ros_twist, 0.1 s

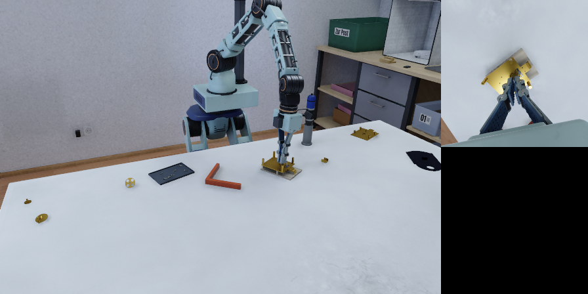R 554 50 57, 3 -7 -100, 99 16 2, 3. Base. Camera 1583 -561 663, -85 30 -43, 34 94 -1

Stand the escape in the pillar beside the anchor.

twist: {linear: {x: -0.008, y: 0.008, z: 0.000}, angular: {x: -0.22, y: -0.17, z: 0.00}}
gripper: {position: 0.000}
cmd_vel: {linear: {x: 0.000, y: 0.000}, angular: {z: 0.00}}
